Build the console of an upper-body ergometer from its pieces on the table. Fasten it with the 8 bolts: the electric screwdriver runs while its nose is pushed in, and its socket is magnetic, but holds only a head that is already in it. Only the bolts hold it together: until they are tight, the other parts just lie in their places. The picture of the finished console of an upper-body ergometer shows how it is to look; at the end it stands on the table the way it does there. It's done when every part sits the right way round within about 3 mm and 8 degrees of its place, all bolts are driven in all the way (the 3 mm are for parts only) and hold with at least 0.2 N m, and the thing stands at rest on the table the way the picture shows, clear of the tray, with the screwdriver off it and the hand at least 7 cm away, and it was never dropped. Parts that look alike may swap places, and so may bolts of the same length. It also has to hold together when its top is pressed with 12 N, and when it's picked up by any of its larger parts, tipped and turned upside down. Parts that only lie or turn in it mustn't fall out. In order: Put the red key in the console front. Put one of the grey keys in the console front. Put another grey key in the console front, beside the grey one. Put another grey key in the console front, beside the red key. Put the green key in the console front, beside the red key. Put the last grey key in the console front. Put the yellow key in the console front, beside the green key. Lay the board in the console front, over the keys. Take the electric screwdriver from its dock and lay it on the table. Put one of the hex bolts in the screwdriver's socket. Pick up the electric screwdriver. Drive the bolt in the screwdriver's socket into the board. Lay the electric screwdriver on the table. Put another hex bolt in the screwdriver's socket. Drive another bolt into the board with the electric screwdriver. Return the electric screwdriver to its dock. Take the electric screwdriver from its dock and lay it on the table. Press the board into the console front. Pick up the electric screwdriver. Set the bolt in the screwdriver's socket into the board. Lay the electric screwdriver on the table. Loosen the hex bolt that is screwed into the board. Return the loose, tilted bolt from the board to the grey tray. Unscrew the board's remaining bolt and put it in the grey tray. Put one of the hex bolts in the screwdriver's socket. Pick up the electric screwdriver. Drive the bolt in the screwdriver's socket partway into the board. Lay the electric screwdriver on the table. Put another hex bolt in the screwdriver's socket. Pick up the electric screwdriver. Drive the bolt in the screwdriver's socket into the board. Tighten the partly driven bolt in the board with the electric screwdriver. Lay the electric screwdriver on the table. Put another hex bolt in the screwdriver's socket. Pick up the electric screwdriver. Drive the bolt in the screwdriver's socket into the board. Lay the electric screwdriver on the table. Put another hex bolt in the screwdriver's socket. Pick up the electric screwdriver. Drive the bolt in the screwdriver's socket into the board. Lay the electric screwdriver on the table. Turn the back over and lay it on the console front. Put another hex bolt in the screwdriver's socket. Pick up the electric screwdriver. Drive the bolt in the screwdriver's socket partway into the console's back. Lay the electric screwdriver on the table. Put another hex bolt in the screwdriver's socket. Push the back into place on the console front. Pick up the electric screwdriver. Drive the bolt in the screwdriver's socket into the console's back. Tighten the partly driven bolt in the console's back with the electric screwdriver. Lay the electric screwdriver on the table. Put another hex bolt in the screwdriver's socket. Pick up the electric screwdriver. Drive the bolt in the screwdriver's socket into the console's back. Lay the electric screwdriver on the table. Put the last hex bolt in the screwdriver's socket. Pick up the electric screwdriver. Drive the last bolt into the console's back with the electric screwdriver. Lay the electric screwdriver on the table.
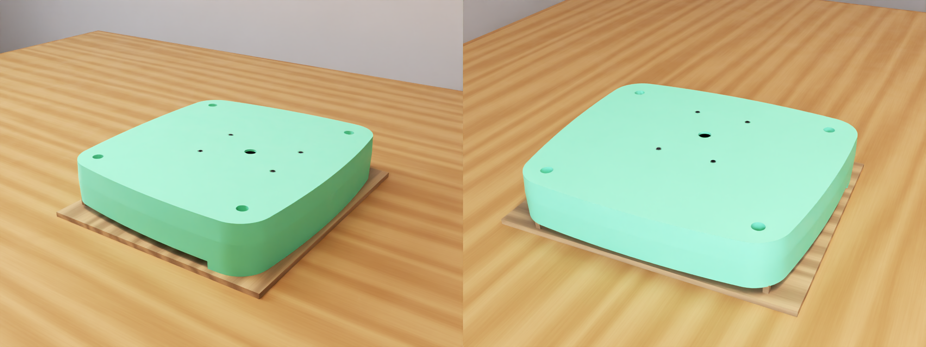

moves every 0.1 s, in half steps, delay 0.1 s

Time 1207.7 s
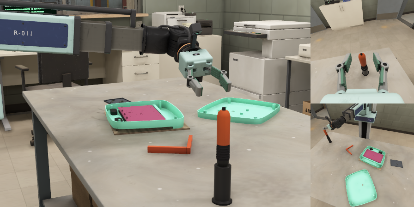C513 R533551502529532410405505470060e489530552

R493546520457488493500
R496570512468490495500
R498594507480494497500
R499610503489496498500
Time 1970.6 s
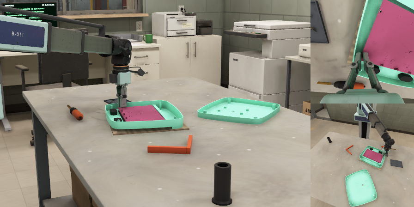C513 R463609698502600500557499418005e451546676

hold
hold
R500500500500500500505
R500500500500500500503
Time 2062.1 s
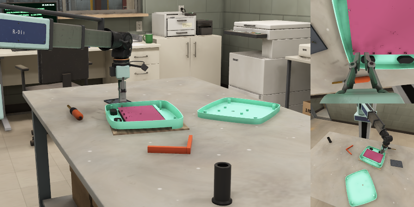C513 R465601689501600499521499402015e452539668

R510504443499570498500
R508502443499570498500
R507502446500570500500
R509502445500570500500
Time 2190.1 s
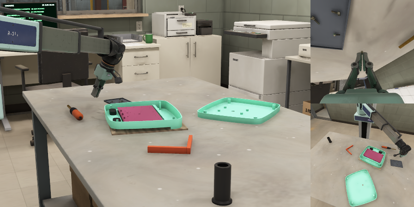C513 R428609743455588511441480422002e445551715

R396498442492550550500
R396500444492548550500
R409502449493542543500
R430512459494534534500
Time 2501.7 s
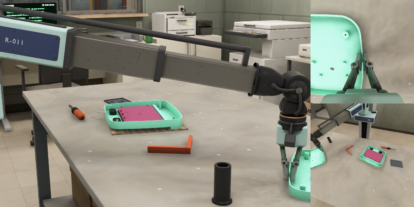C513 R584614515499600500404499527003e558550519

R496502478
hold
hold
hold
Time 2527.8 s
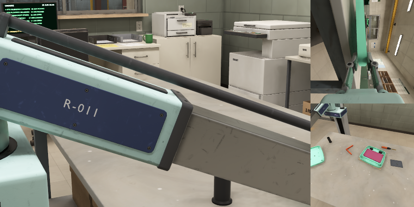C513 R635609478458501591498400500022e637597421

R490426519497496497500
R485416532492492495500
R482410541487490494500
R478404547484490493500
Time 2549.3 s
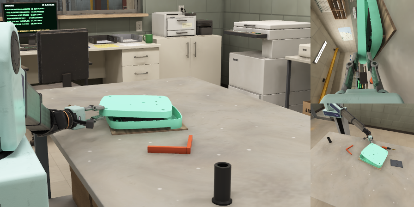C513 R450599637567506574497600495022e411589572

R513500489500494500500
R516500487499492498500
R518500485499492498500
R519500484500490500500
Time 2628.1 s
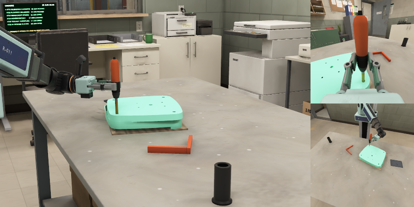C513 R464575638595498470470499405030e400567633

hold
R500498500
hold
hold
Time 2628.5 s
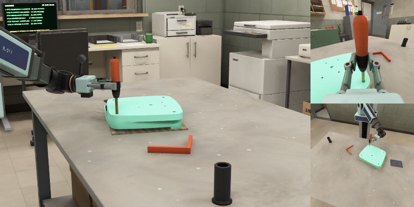C513 R465575638595498470470498405030e400566634

hold
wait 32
R500496500
R500472500
R498444501
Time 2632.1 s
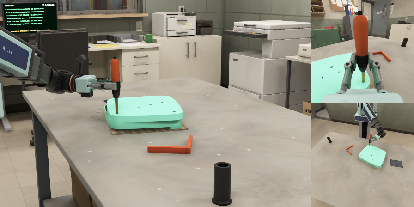C513 R465575638595499470470498405030e400566633

R497428499
R499430498
R500436500
R502444499
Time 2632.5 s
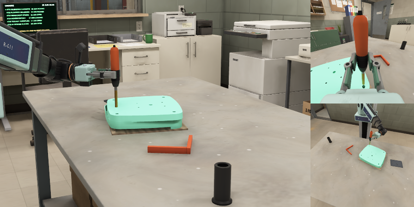C513 R464565638595499470470498405030e400557633

R500460500
hold
hold
hold
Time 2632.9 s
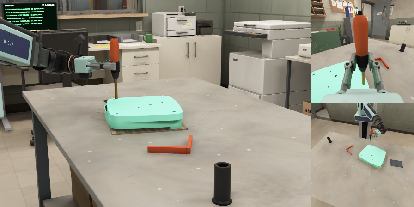C513 R465558638595499470470498405030e400551632

hold
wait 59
R494506507506502504500
R488514518513502512500
R475530535524502523500
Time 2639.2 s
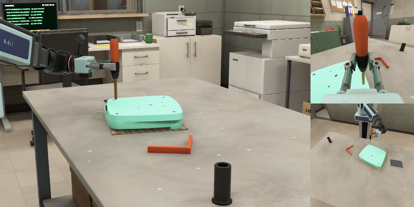C513 R464558638595500470470500405030e400551633

R459544550535502534500
R447554563543506543500
R441560570547508548500
R441562575547512550500
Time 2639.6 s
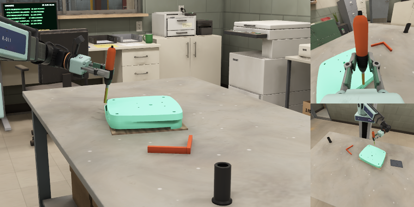C513 R458565646593522470467510406030e396546639

R439564575547514550500
R437562576547518550500
R437560576546520551500
R437556574544522552500
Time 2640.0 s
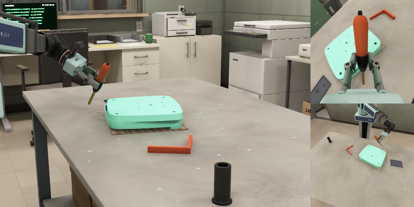C513 R446578660576560475452526416030e394540649

R435556575540524553500
R435558575538528554500
R437560576536530555500
R439562575534532555500
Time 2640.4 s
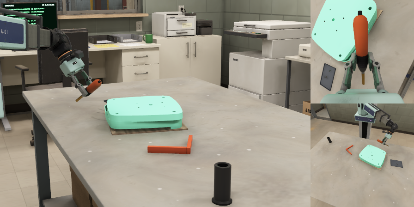C513 R436588671554582482435527429030e397536658

R441560575531532557500
R440558573526532556500
R441556570523530553500
R455556554517526543500
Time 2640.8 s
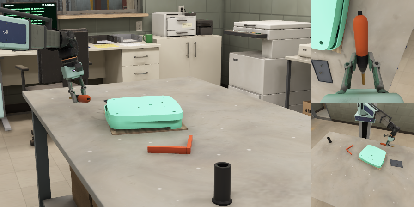C513 R423600686517598492414511449030e403538666

R471556535512518530500
R485554517
R493550505503504507500
R496540501
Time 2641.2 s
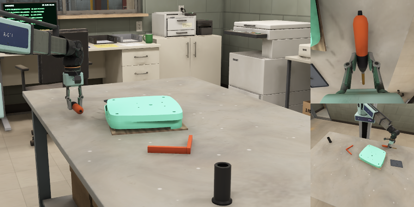C513 R417610692499600498409499459030e408545670

R500526500
R500514500
R499506498
hold
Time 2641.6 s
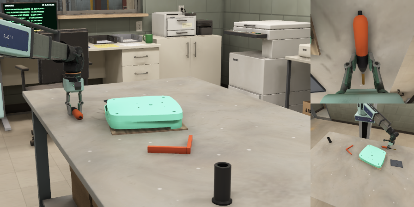C513 R417615692498600498409498459030e409550670

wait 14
R500498500500500500515
R500500500
hold
hold
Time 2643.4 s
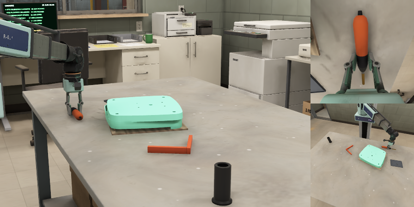C513 R417615692499600498409498459031e409550670

hold
R500490500
R500472500
R503454501500504500500
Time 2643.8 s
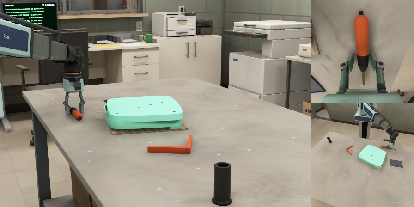C513 R417615692499600498409498459045e409550670

R506442504500514500497
R513452510498532501500
R522470517497550499495
R527490524497564499505
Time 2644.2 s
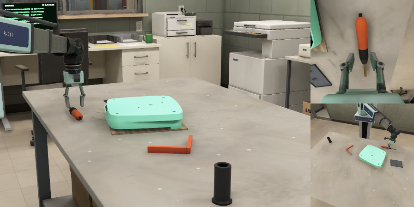C513 R418606692498600498406498466045e409543671

R530498527497570499490
R530500527497570499500
R532500526497570497500
R532500526497572497500
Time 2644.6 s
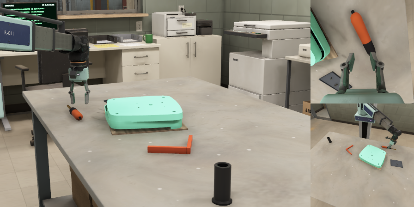C513 R422605696498600497400498505039e414542676

R532500526497572497494
R530502527497572497500
R530502527497572497491
R530502527496572495500
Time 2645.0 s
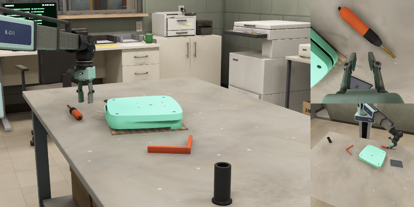C513 R426605700497600495409500542033e419542682

R532500526496570495500
R531500524496570495500
R531500524496570495496
R531502524498572494500
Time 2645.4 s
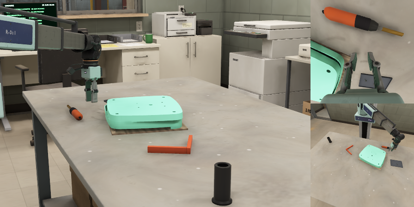C513 R431605704497600493435503576031e424542689

R532500526497572493500
R532500526497572493500
R530498527495572493496
R530500527495570493500
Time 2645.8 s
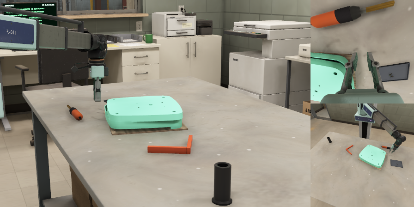C513 R437605709498600492478508597027e429543694

R528500528494570491497
R529500525496570491500
R529500525496572491500
R531500524496572491500
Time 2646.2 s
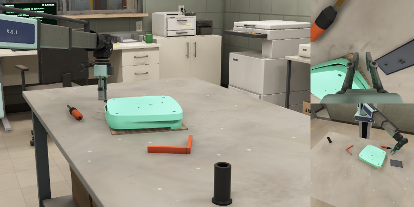C513 R441605714498599489520511597020e434543701

R531500524496570491496
R531500524496570489500
R531500524496570489497
R532500526496570489500
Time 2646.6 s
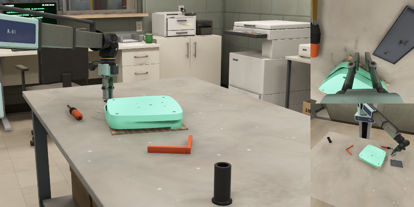C513 R446605719498599487559511580016e439543706

R532500526496570489500
R532500526495570487500
R530500527495570487496
R529500525495570487500
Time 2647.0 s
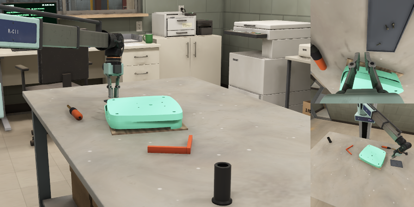C513 R451605723499599485585509552013e444544713

R529502525495570487500
R528506521495566487500
R525514520496556489500
R517524515499540492500
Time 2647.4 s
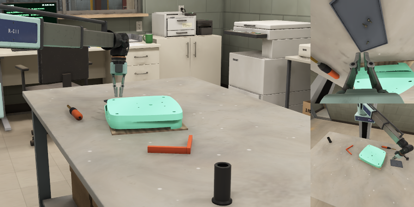C513 R457606729499598481600502508008e449544719

R510532509500522496500
R503528503
hold
R500508500
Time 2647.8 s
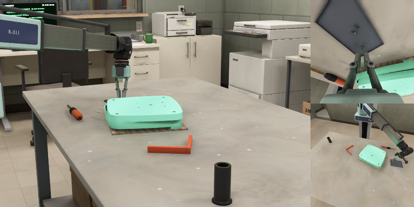C513 R459610731499598480599499490008e451548721

hold
hold
R500500500
hold
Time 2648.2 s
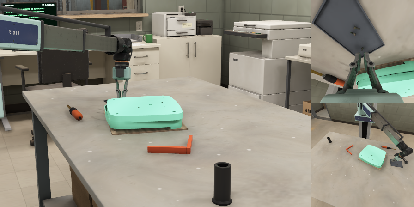C513 R459611731499598480599499490008e451549721

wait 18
R500504500
R500512500500502500500
R502522499
R500524500
R500520500
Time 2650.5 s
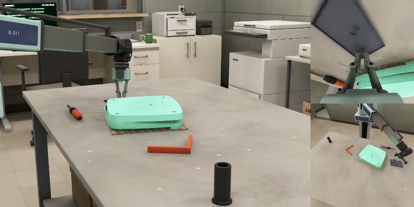C513 R459613731499598480599499489008e451551721

hold
R500504500
hold
R500502500498500501495
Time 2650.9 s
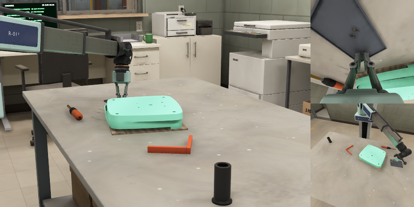C513 R459615731499598480599499489008e452553721

hold
R500502500500500500494
hold
hold
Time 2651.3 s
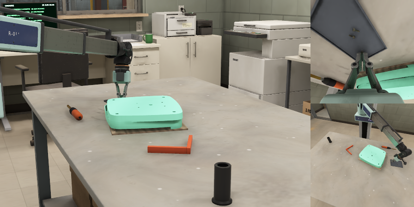C513 R459615731499598480599499489002e452553721

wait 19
R500490500
R500472500
R494460500503490501500
R487462501505478502500
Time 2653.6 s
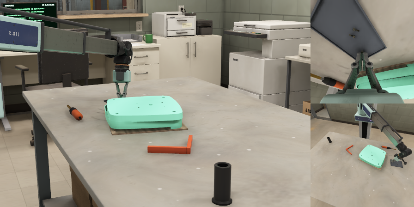C513 R459615731499598480599499489002e452552721

R477476501510460503500
R468488500514446503500
R463496499517436504500
R461498498519432503500
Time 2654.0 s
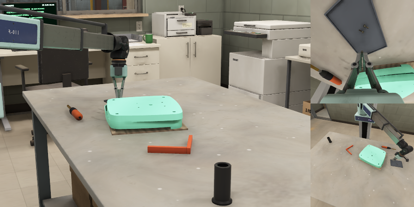C513 R456609731501599485600501509002e447547718

R461500498518432502500
R459500499518432497500
R461502498517430495500
R461502498515430494500
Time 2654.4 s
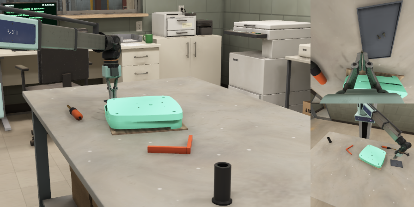C513 R449608730504600497588498548002e439546711

R460502496514430492500
R460500496513432490500
R460500496515432488500
R462498496515432488500
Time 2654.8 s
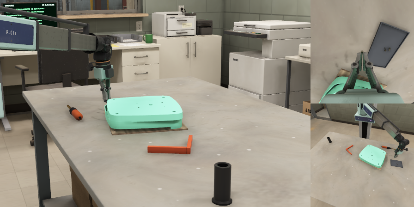C513 R442609729507599509561489579002e431546704

R461498498512432487500
R459498499511432483500
R460498501512432480500
R461500500511432479500
